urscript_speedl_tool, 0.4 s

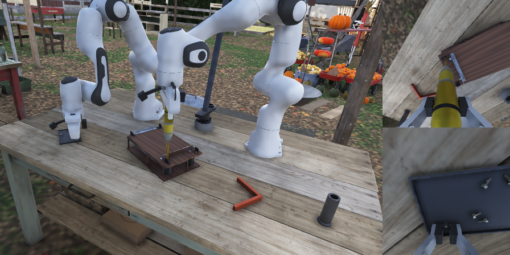R -509 631 1127, 0 100 0, -35 0 94, 9. L -51 365 871, 2 100 0, -25 1 97, 34. Camera 648, 3 43 90, 100 -8 0

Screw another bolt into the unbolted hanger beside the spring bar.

speedl(in_tool([0.000, 0.000, 0.000, 0.00, 0.00, 0.00]), a=5) # right
rq_move(224) # right
speedl(in_tool([0.001, 0.001, 0.006, 0.00, 0.00, 0.00]), a=5) # left
rq_move(255) # left
